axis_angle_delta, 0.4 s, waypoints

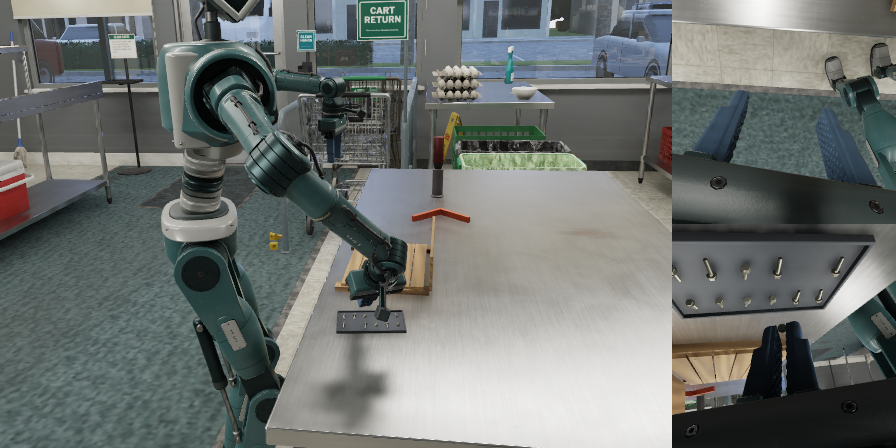R 296 -315 55, -6 68 -73, -100 -9 0, 6. L 373 336 230, 0 0 -100, -50 -86 1, 56. Base. Camera -9 -1483 631, 19 93 -32, 98 -21 -2

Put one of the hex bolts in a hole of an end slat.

right position: 5.6 4.2 0.7; rotation: -0.64 -0.17 0.75 25.7; gripper: 0.0
left position: 0.0 0.0 0.0
base: 0.0 0.0 0.0
